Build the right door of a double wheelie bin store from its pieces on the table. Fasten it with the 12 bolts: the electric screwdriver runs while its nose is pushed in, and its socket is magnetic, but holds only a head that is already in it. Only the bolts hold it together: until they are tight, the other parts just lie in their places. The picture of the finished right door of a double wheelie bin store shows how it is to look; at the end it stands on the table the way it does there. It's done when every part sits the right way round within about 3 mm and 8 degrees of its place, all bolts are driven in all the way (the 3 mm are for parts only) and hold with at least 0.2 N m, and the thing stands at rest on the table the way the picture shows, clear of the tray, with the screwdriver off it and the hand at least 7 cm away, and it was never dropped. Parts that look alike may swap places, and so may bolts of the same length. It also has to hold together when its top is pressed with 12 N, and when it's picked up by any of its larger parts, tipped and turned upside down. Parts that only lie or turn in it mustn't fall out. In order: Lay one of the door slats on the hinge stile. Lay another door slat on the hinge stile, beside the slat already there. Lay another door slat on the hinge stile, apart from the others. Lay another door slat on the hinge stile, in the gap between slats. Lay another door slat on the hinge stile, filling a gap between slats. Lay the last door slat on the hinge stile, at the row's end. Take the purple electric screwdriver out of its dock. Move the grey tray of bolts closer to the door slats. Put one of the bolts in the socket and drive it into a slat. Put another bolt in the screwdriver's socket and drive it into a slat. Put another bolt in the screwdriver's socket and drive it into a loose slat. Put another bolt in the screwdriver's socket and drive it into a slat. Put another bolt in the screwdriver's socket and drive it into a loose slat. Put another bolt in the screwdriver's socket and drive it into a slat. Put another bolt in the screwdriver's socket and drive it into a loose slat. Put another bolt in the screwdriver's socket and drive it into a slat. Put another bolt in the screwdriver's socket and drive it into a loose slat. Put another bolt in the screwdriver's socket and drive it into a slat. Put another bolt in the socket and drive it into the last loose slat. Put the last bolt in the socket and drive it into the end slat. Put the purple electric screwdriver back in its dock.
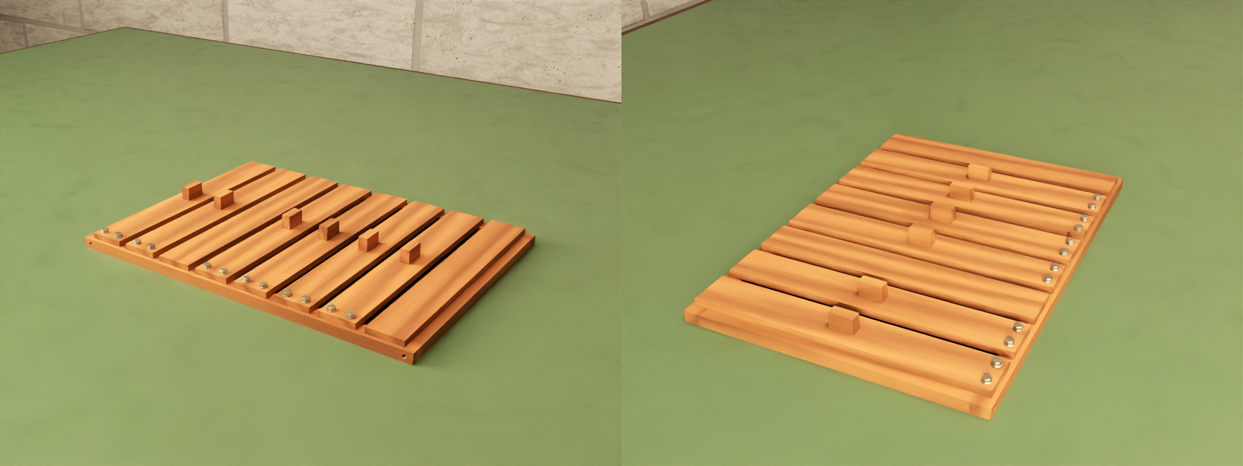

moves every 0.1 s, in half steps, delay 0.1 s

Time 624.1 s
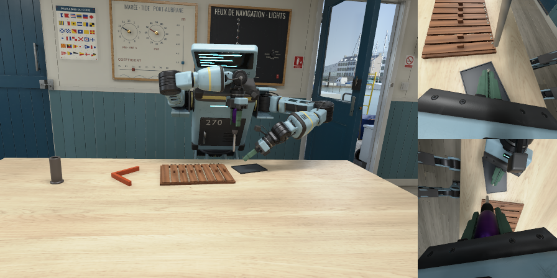C514 R535558556500600500551500414034e458512552 L546599552423564506511505599002e651544591

R529522499499486498500 L481506507532490515500
R511522499 L472502507513496507500
R503514501 L477498507
R501506502500500500500
